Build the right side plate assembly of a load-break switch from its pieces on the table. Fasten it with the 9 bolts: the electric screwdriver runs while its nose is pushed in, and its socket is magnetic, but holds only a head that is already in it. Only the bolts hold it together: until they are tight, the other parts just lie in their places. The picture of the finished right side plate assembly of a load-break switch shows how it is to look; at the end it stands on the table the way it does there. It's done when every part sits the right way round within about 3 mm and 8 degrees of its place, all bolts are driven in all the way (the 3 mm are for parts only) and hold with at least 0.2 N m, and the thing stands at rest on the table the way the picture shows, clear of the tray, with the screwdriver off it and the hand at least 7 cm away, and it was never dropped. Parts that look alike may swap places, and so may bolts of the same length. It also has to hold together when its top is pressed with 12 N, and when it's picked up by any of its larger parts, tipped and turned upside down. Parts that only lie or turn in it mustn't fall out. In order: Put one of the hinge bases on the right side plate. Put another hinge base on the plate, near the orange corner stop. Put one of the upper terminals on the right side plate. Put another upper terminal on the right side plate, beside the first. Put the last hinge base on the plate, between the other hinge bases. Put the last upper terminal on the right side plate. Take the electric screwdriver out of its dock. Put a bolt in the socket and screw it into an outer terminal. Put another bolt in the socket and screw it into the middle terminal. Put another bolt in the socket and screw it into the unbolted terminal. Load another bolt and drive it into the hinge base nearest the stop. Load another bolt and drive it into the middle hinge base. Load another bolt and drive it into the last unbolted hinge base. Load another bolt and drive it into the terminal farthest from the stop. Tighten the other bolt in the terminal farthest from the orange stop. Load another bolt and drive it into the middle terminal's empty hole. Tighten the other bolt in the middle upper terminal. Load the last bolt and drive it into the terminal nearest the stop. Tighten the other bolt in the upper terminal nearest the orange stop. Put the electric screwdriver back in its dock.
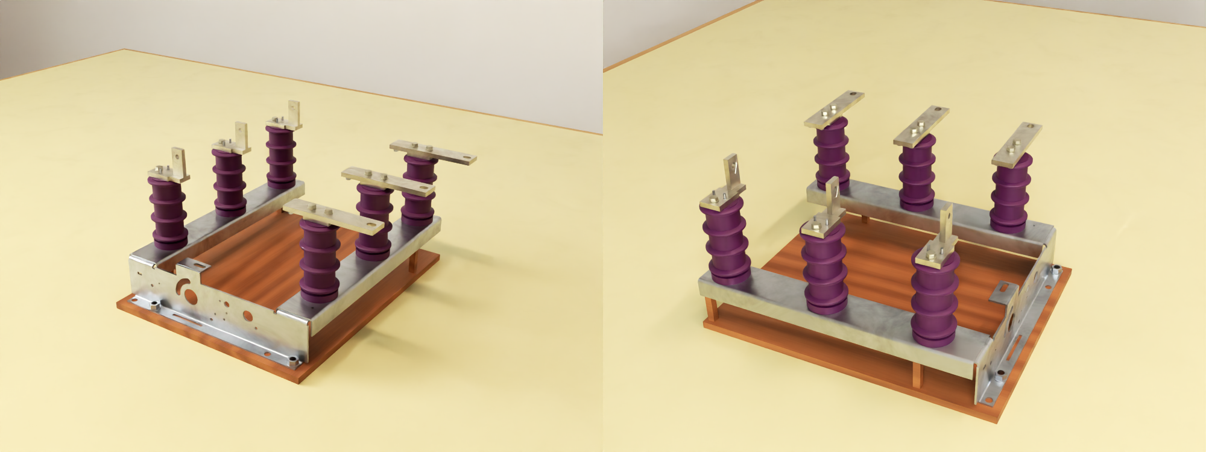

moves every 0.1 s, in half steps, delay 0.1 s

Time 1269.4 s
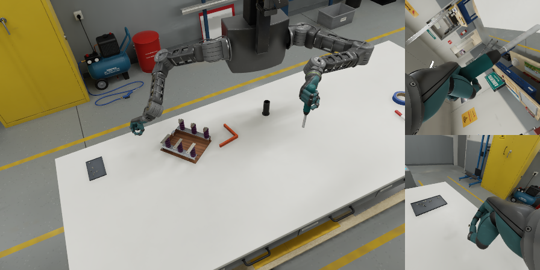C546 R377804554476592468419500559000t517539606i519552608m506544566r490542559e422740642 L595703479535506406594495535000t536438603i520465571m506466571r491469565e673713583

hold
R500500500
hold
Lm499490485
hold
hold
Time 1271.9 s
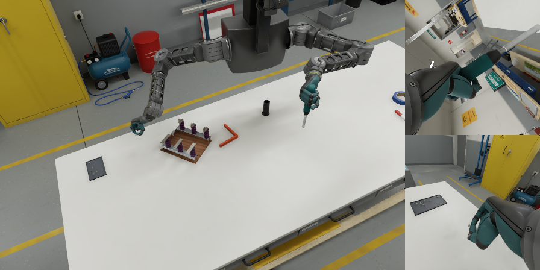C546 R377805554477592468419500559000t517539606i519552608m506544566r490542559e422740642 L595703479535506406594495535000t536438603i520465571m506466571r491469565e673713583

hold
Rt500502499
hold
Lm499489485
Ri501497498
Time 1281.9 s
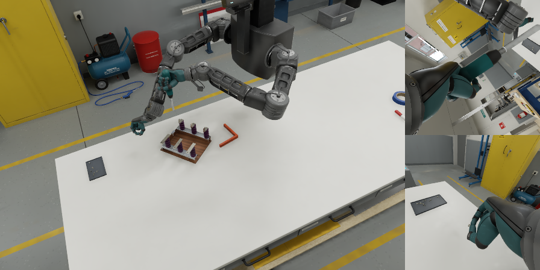C546 R378804554477592468419500559000t518539606i520551608m506544566r490542559e440721630 L429703525428506430569495428000t536438603i520465571m505466571r491469564e556713496

hold
hold
Lm500490485
hold
hold
hold
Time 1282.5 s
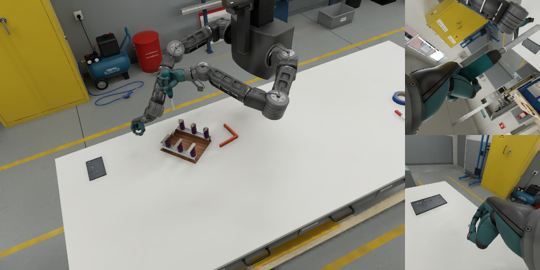C546 R378804554477592468419500559000t518539606i520551608m506544566r490542559e440721630 L429703525428506431569495428000t536438603i520465571m505466571r491469565e556713495

hold
Ri500497497
hold
hold
Ri501497498 Lm501490485
hold
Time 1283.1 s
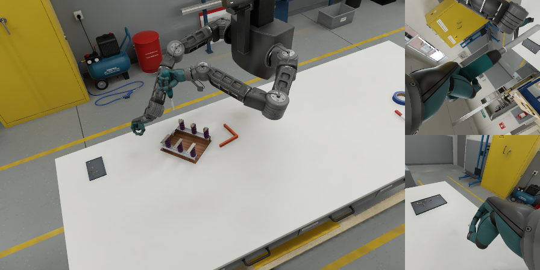C546 R378804554477592468419500559000t518539606i519552608m506544566r490542559e440721630 L429703525428506431569495428000t536438603i520465571m505466571r491469565e556713495

hold
Rt499502500
hold
Lm500490485
hold
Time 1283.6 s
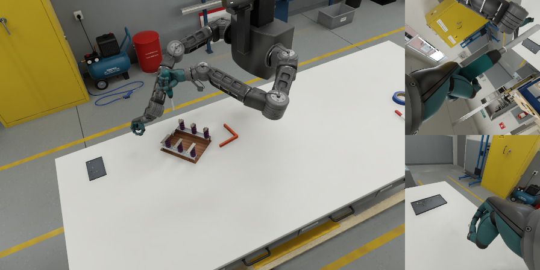C546 R378804554477592468419500559000t518539606i520552608m506544566r490542559e440721630 L429703525428506431569495428000t536438603i520465571m506466571r491469565e556713495

Lr500489491
Rt500501499 Li501491485
hold
hold
Lr499489491
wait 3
Lm499490485
hold
hold
Lr498489491
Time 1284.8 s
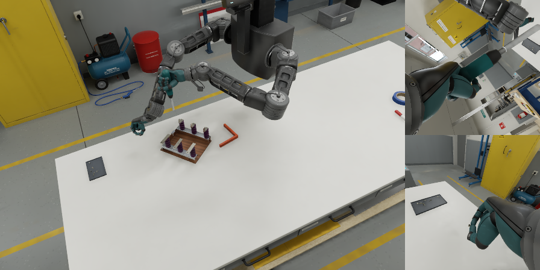C546 R378804554477592468419500559000t518539606i520551608m506544566r490542559e440721630 L429703525428506431569495428000t536438603i519465571m505466571r491469565e556713495

hold
hold
Lm500490485
Rt501502499
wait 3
Lm501490485r500489490
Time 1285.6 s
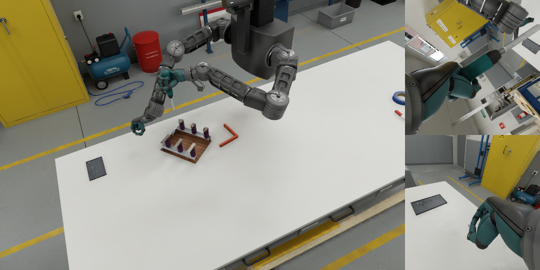C546 R378804554477592468419500559000t518539606i520551608m506544566r490542559e440721630 L429703525428506431569495428000t536438603i519465571m505466571r491469565e556713495

hold
hold
hold
Li502492485
hold
hold
Lm500490485
hold
Lr498489491
hold
hold
hold
hold
Lm499490485
hold
hold
hold
Lr499489491
Lm500490485
hold
hold
Li501491485r500489490
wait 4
Lm501490485r499489491
hold
hold
L498502499502500500500
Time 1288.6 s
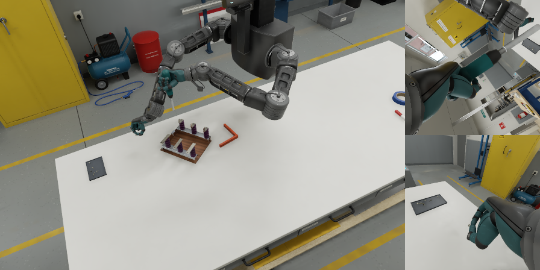C546 R378804554477592468419500559000t518539606i520551607m506544566r490542559e440721630 L429703525428506431569495428000t536438603i520465571m506466571r491469565e556713495

R500500500498496500500 L495508497506498499500
R500500500496494501500e490502519 L490516492510494500500m500490485
R500498500494490499500 L483528488516490500500
R500498500490486500500 L475542483523486501500
R500498498488482501500 L468552479527484500500r498489491
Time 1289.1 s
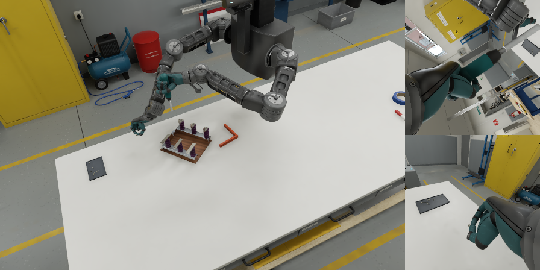C546 R378804553479590463416502554000t518539606i520551607m506544566r490542559e438721633 L427709523432513428573502432000t536438603i520465571m506466571r491469565e553716496

R502498500488480501500e479498542 L463560474529482501500
R504498499487480499500e479508548 L460564471530480505500
R502498500485480499500 L460568471530480505500
R502498500486480501500 L460570471529480507500
R501498498486480501500 L457570469527480510500m500490485e471548532
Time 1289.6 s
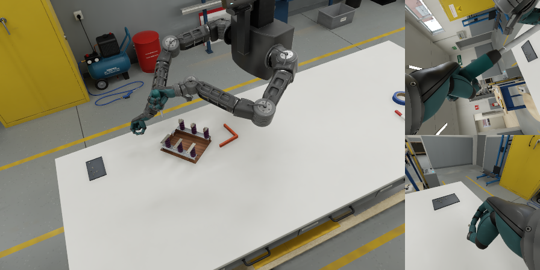C546 R379804553486585449407507537000t518539606i520551607m506544566r490542559e433721644 L417727516445531423583521449000t536438603i519465571m506466571r491469565e545729502

R502500500488480501500 L457576469525482510500
R500498500488480501500i500498499 L459576469524484513500
R500500500487480499500 L459578469522484515500r499489490
R501498498485480499500 L459574469518486516500e475544541
R500498498486480501500 L463566474514490515500
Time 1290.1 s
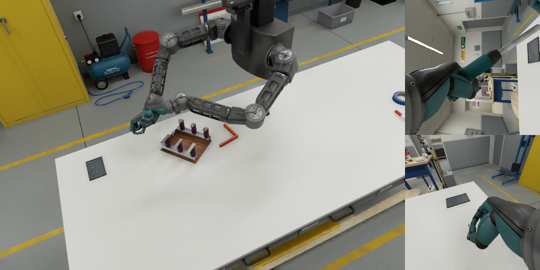C546 R380803552496579438402510518000t518539606i519551607m506544566r490542559e431721652 L406748507453543422586541470000t536438603i519465571m506466571r491469565e537743512

R500498498486480501500t500503499 L472552478512492514500
R502500500488480501500 L480536484509494510500r500489491
R501498498487480499500 L487520491505498505500
R500498498485480499500
R500498498486480501500 Li502491485
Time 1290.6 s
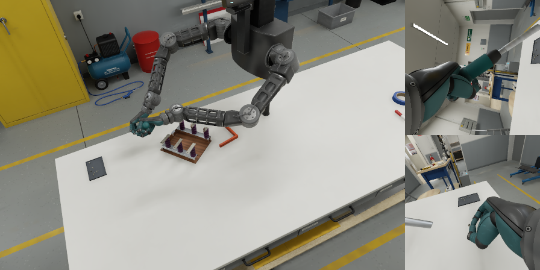C546 R381802551509570430401510498000t518539606i519551608m506544566r490542559e430723659 L400759502454544423584550479000t536438603i519465571m506466571r491469565e532750520

R500500498488480501500 Lm499490485
R501498496488480501500
R499498496486480501500
R500500498485480499500 L498498500502500501500r499489491
R500500498485480499500
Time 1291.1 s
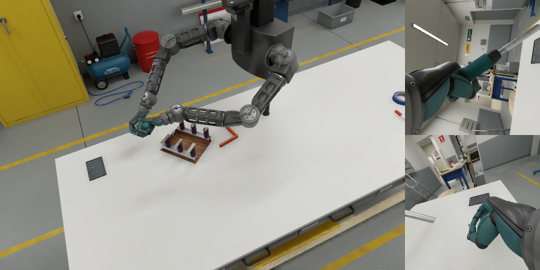C546 R382802550522562424403508478000t518539606i519551608m506544566r490542559e430729663 L400759502454544423584550478000t536438603i520465571m505466571r491469565e532750520

R499498496486480501500 Lm500490485
R501498498488480501500
R501498498488480501500
R501498496486480501500
R501498496488482501500
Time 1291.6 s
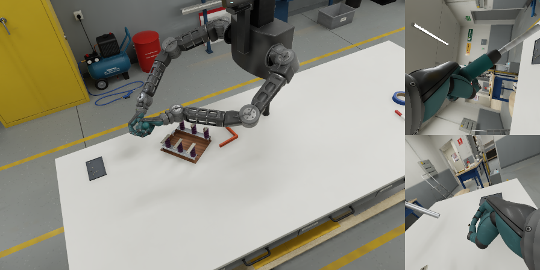C546 R383801550537553423409503459000t518539606i519551608m506544566r490542559e431734663 L400759502454544423584551479000t536438603i520465571m505466571r491469565e532750520

R501500496489484499500
R499498496490486500500
R500500498494492499500
R500500500496496499500 Lr498490490
R498500500498498500500
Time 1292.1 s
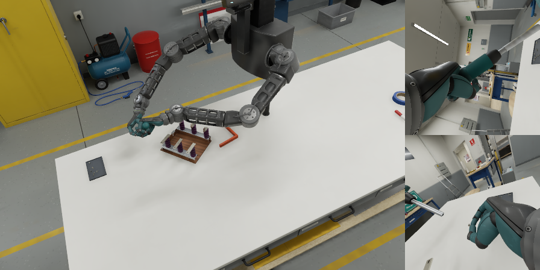C546 R383801549546546424415500448000t518539606i519551608m506544566r490542559e433739658 L400759502454544423584551479000t536438603i520465571m505466571r491469565e532750520

Lm501490485
Lr499489491
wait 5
Lm500490485
hold
hold
hold
Lr500489491
hold
hold
hold
Lm499489485
hold
Lr499489491
Li501491485
hold
hold
hold
Lm500489485
hold
hold
hold
Rt499502498
hold
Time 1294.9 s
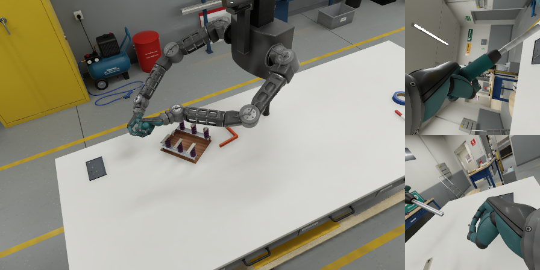C546 R383801549546546424415499447000t518539606i519551608m506544566r490542559e434739658 L400759502454544423584551479000t536438603i519465571m505466571r491469565e532750520

Lm501489485r498489491
hold
hold
hold
Li502491485
